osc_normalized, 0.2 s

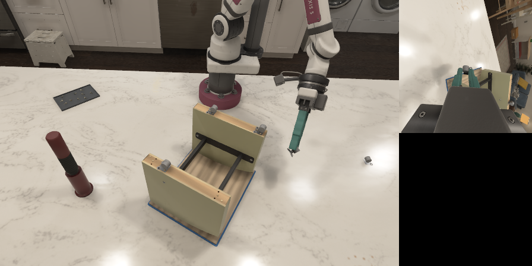R 390 156 155, 63 -21 -75, 58 -52 63, 14. Camera 796 -96 610, -69 2 -72, -1 100 4

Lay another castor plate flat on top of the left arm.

[0.165, -0.176, 0.077, 0.198, -0.069, -0.291, 1.00]
